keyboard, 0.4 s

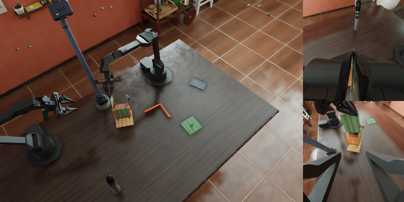R -452 993 671, 71 63 33, 42 -1 -91, 50. L -267 1013 744, 9 66 -74, -99 0 -12, 2. Camera 1317, -3 82 57, 100 3 0

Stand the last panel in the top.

L> a3 f7 w4 x2
